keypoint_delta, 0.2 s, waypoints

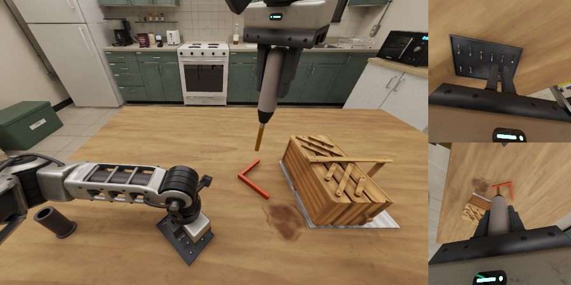R 110 100 294, 9 99 9, -69 0 72, 36. L -62 450 172, 0 100 0, 72 0 -70, 9. Base. Camera 485, 0 62 78, 100 0 0

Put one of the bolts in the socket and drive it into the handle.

R500499500493499507507500492 L503504502503500497497500503 B500500500
